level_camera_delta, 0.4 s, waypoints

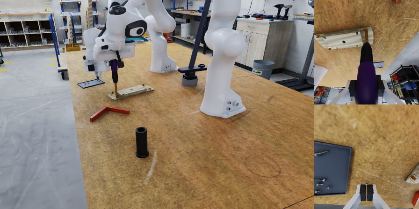R -360 447 1312, 11 98 -18, 79 -20 -58, 2. L -219 302 1110, -21 89 40, -89 0 -45, 34. Camera 509, 0 44 90, 100 0 0

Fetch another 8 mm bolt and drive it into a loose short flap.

R546491466491555472498 L501504501500500500466
